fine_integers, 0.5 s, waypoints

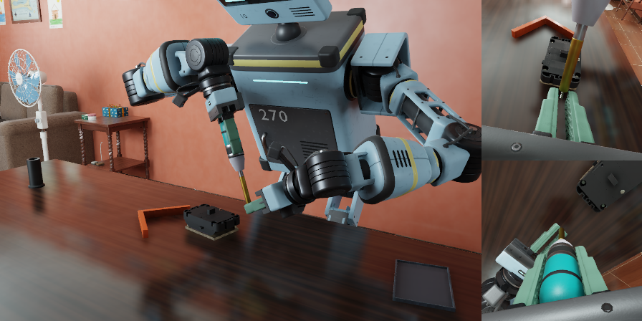R 493 74 207, 4 35 -94, -65 -71 -29, 35. L 500 129 90, -14 -85 -51, -99 16 0, 11. Base. Camera 1237 604 414, -80 -55 -25, -57 82 -1
49278,7425,20717,-26146,9701,1268,3485,50032,12904,9011,14409,-16892,8222,1067,0,0,0

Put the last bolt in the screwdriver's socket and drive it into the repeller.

49321,6587,21983,-26612,10008,1048,0,49965,12842,9025,14396,-16892,8235,4985,0,3,0
